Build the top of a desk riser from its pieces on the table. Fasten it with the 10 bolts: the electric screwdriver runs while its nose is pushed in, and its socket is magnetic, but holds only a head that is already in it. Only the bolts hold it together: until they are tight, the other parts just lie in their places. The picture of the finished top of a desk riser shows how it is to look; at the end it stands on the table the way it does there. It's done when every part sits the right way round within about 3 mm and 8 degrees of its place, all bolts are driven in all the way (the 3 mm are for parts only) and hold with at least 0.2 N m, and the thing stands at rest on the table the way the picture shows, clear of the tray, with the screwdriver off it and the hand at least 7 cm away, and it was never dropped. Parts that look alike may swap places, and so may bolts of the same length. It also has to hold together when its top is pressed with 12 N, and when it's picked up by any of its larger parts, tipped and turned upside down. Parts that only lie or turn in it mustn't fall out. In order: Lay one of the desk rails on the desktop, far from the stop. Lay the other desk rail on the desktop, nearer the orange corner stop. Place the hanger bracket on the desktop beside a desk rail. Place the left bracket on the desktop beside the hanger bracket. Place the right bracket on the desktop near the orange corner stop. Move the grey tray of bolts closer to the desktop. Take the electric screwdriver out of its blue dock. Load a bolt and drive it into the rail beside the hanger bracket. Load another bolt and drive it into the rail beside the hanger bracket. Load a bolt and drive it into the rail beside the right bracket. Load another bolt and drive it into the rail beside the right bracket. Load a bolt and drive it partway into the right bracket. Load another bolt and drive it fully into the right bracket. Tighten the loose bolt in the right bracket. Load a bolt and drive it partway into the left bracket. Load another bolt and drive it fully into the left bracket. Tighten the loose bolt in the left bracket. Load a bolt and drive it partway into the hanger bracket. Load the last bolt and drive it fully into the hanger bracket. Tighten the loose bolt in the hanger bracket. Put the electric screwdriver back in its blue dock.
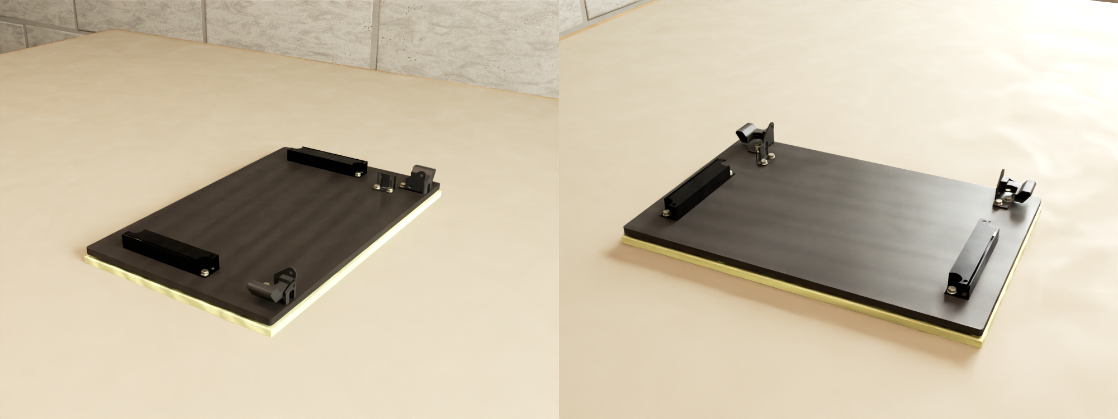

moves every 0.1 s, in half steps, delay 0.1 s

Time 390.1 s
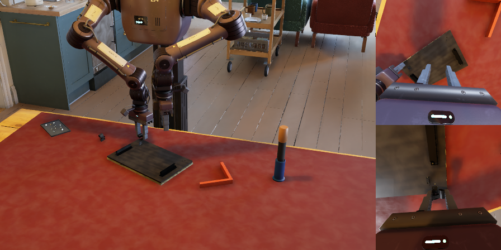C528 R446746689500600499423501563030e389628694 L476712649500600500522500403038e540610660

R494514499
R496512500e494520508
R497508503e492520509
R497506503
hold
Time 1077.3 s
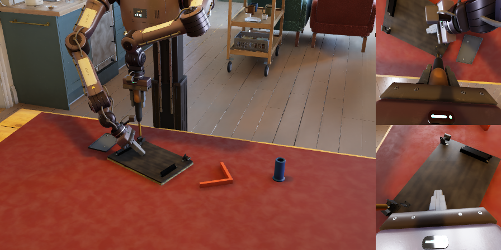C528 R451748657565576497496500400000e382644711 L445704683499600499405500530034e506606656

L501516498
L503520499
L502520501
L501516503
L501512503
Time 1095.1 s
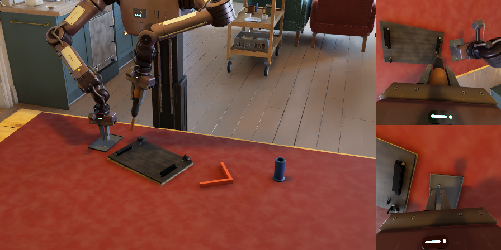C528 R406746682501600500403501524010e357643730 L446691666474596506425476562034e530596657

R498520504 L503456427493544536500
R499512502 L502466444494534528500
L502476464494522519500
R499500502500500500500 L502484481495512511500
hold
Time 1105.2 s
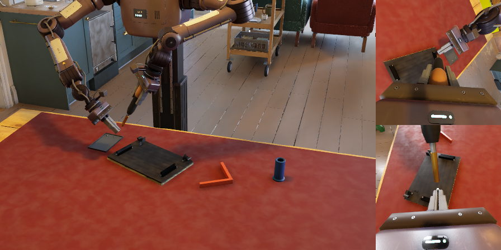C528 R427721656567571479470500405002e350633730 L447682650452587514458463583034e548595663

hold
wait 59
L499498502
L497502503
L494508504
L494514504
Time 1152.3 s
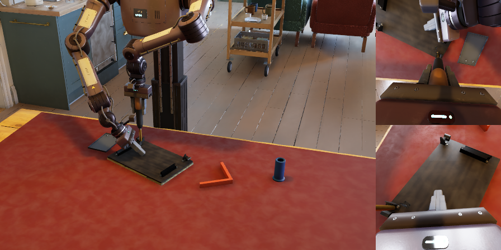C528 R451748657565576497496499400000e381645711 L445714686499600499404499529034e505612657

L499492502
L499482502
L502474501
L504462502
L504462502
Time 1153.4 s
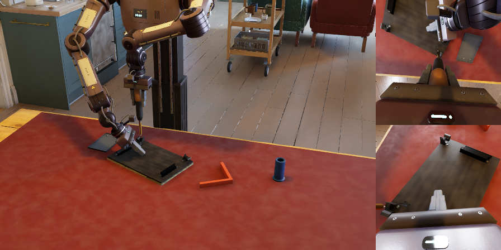C528 R451748657565576497496500400000e381645711 L446704685499600499404500529034e506606656

hold
hold
hold
hold
hold
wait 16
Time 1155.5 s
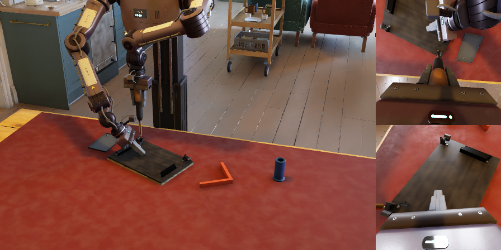C528 R451748657565576497496500400000e381645711 L446704686499600499404500529034e506607656

hold
hold
hold
hold
hold
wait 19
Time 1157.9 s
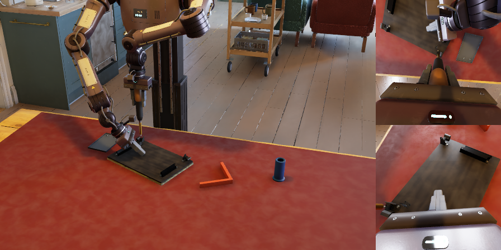C528 R451748657565576497496500400000e381645711 L446704686499600499404500529034e506607656

hold
hold
hold
hold
hold
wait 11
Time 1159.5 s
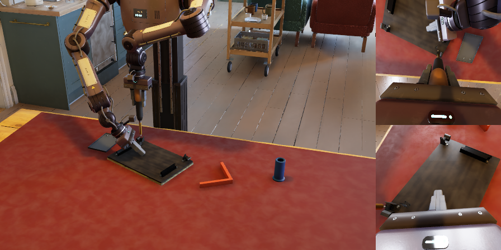C528 R451748657565576497496500400000e381645711 L446704686499600499404500529034e506607656

hold
hold
hold
hold
hold
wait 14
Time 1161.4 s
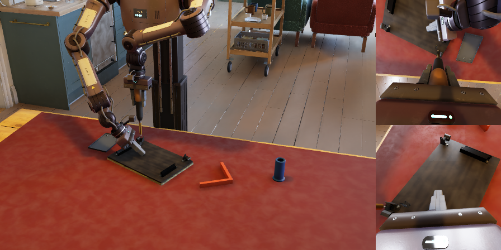C528 R451748657565576497496500400000e381645711 L446704686499600499404500529034e506607656

hold
hold
hold
hold
hold
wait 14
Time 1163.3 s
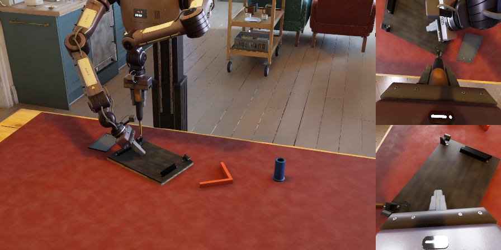C528 R451748657565576497496500400000e381645711 L446704686499600499404500529034e506607656

hold
hold
hold
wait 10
L497502501
L496510500
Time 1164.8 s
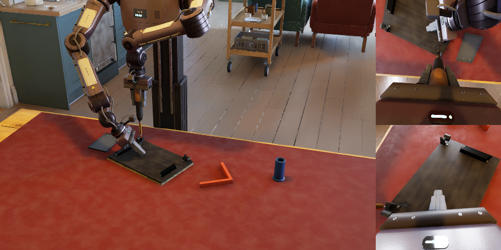C528 R451748657565576497496500400000e381645711 L446705686499600499404500529034e506607656

L496518498
L498520499
L500520500
L502518501
L502510501
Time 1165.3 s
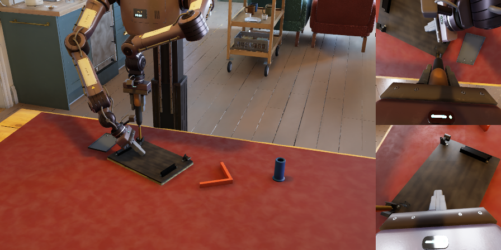C528 R451748657565576497496500400000e381645711 L445710685499600499404500529034e505610657

L501504503
hold
hold
L502498501
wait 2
L501500503
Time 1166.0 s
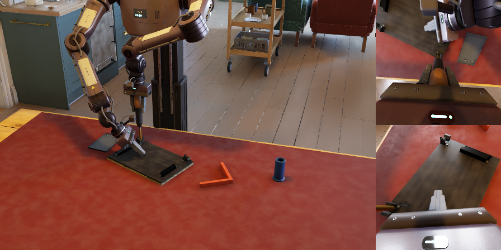C528 R451748657565576497496500400000e381645711 L445712685499600499404500530034e505611657

hold
L503500503
L504500502
L504498502
L504498502
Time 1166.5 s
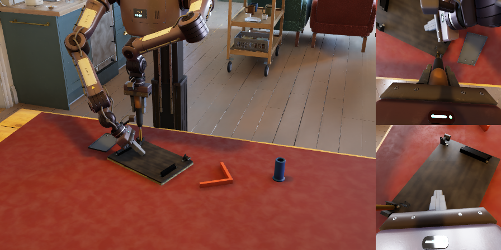C528 R451748657565576497496500400000e381645711 L445712686499600499404500530034e505611657

hold
L502498501
L502498501
hold
L502498501
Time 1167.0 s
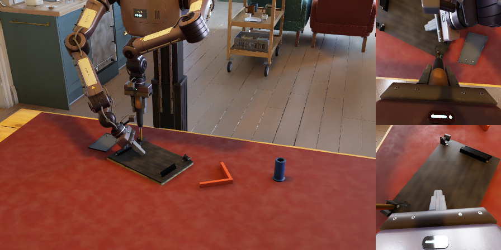C528 R451748657565576497496500400000e381645711 L446713686499600499404500530034e505611657

hold
hold
hold
hold
hold
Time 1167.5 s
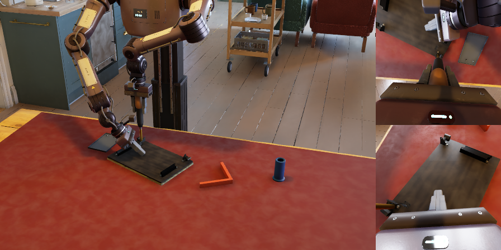C528 R451748657565576497496500400000e381645711 L446713686499600499404500530034e505611657

hold
hold
hold
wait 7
L500498500
L500500500
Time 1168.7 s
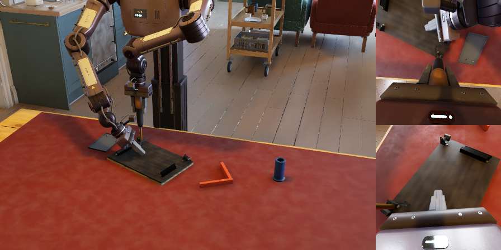C528 R451748657565576497496500400000e381645711 L446713686499600499404500530034e505611657

hold
L502502501
L502502501
L502504501
hold
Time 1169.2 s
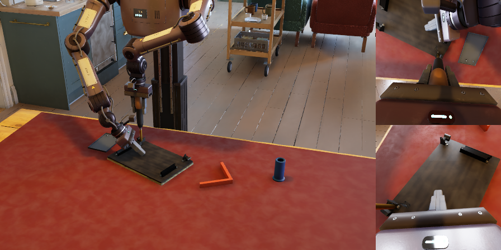C528 R451748657565576497496500400000e381645711 L446713685499600499404500530034e505612657

L502506501
hold
hold
hold
L499504502
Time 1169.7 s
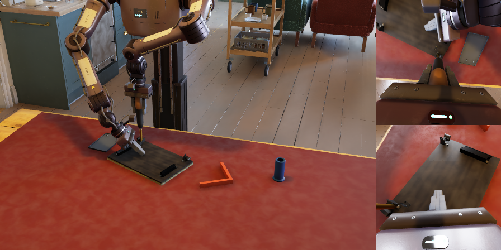C528 R451748657565576497496499400000e381645711 L446714685499600499404500529034e505612657

hold
L502506501
L502506501
hold
hold
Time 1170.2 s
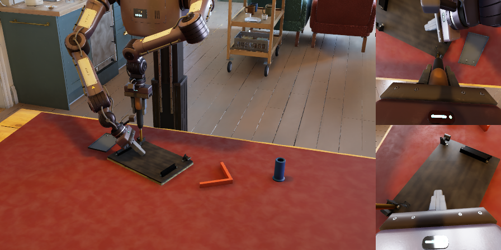C528 R451748657565576497496499400000e381645711 L446714685499600499404500529034e505612657

L501506503
hold
hold
L502506501
hold
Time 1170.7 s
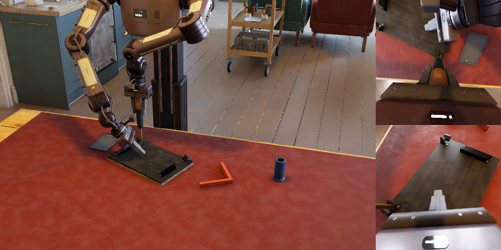C528 R451748657565576497496500400000e381645711 L446714686500600498404500529034e505612657

hold
L501506503
hold
L502506501
L502508501
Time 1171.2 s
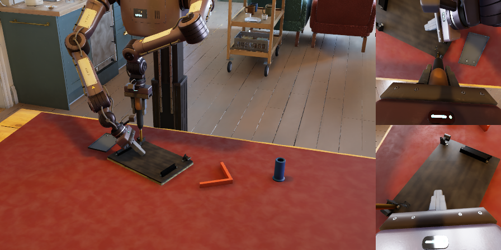C528 R451748657565576497496500400000e381645711 L446714686500600498404500529034e505612657

hold
hold
hold
L502508501
hold
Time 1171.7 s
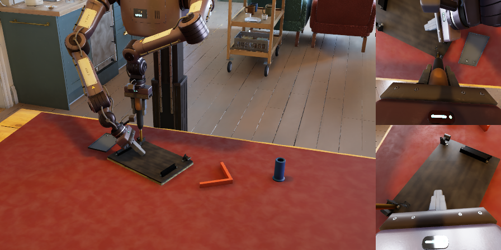C528 R451748657565576497496499400000e381645711 L446715685499600499404500529034e505613657

hold
L501508503
hold
hold
hold
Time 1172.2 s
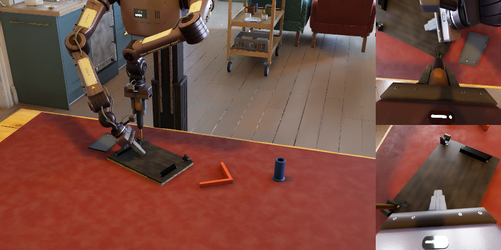C528 R451748657565576497496499400000e381645711 L446715686500600498404500529034e505613657

hold
hold
hold
hold
hold
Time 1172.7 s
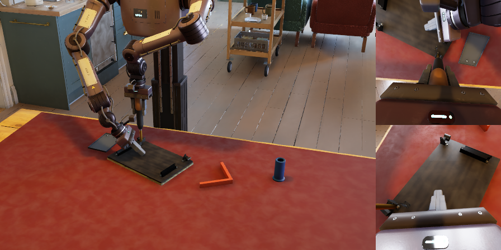C528 R451748657565576497496499400000e381645711 L446715685500600499404500529034e505613657

hold
hold
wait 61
L502504501
L502502501
L502498501
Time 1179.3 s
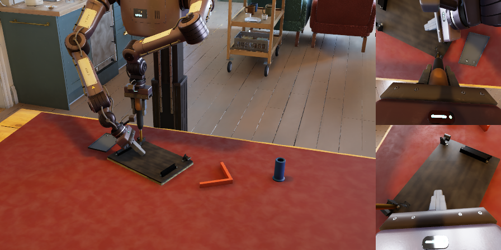C528 R451748657565576497496499400000e381645711 L446715685500600499404500529034e505613657

L502492501
L502482501
L502472501
L501464498
L501462494
